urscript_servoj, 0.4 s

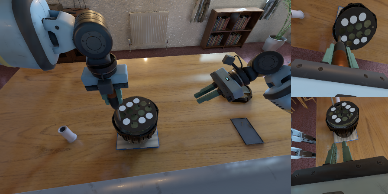R joints 52 61 -27 109 113 -79 -56, 426 -248 271, 0 77 -63, 100 0 0, 16. L joints 131 23 -104 108 108 -80 80, 420 62 313, 2 0 -100, 0 -100 0, 31. Torso joints 470. Base. Camera 149 -9 626, 65 -8 -75, -12 -99 0
servoj([0.9138, 1.0718, -0.4695, 1.9053, 1.9774, -1.3715, -0.9858]) # right
rq_move(218) # right
servoj([2.2835, 0.4078, -1.8115, 1.8787, 1.8775, -1.3905, 1.3977]) # left
rq_move(184) # left
set_torso([0.470])
set_base([0.000, 0.000, 0.0000])

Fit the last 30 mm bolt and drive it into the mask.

servoj([2.2779, 0.4062, -1.8144, 1.8778, 1.8735, -1.3882, 1.3979]) # left
rq_move(253) # left
